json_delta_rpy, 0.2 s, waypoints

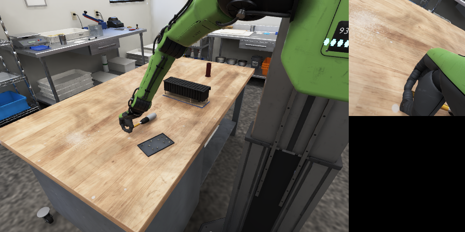R -41 -669 27, 11 -3 -99, -25 -97 0, 0, tips 17 38 106, 19 51 108, 6 44 65, -10 42 57. Base. Camera 493 -76 606, -72 -43 -54, -51 86 0

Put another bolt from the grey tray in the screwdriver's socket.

{"arm": {"position": {"x": -3.7, "y": 0.4, "z": 0.0}, "rotation": {"roll": 0.2, "pitch": -0.1, "yaw": -0.1}, "thumb": {"thumb_x": 0.7, "thumb_y": 3.9, "thumb_z": -2.0}, "index": {"index_x": 1.2, "index_y": -3.8, "index_z": -3.1}, "middle": {"middle_x": -0.1, "middle_y": 0.1, "middle_z": 0.8}, "ring": {"ring_x": 0.0, "ring_y": -0.7, "ring_z": 0.1}}, "base": {"forward": -0.1, "left": 0.0, "turn_left": 0.0}}
